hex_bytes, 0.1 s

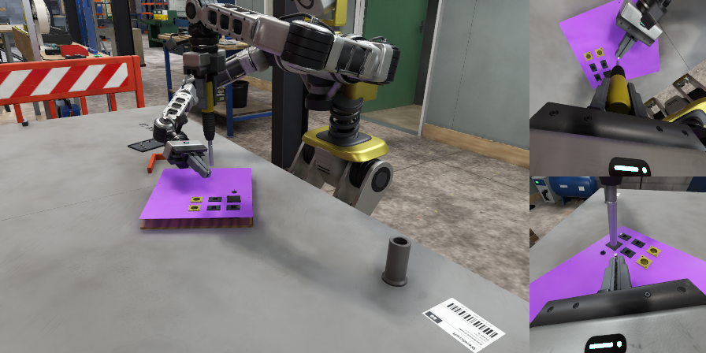R -158 409 991, 64 36 -68, -65 -21 -73, 2. L -139 218 979, 0 100 0, 46 -1 89, 30. Base. Camera 485, 0 39 92, 100 0 0

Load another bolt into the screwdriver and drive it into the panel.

800800800800800800FFF809802806800800800D05800800800
